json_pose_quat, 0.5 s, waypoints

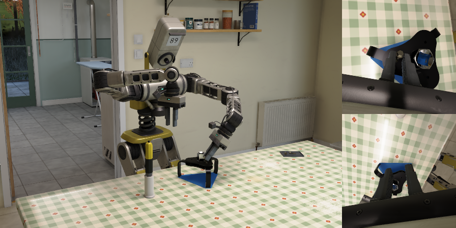R 438 -240 297, 0 0 -100, -95 -31 0, 24. L 491 -75 124, -30 -50 -81, -90 44 6, 14. Base. Camera 1661 -1254 703, -75 62 -23, 64 77 0
{"right": {"position": [0.438, -0.240, 0.297], "rotation": [0.000, 0.808, -0.589, 0.000], "gripper": 0.024}, "left": {"position": [0.491, -0.075, 0.124], "rotation": [0.273, 0.512, -0.803, 0.138], "gripper": 0.014}, "base": [0.000, 0.000, 0.000]}

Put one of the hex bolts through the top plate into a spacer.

{"right": {"position": [0.438, -0.240, 0.296], "rotation": [0.001, 0.809, -0.587, -0.004]}, "left": {"position": [0.495, -0.066, 0.120], "rotation": [0.407, 0.474, -0.750, 0.217], "gripper": 0.000}}
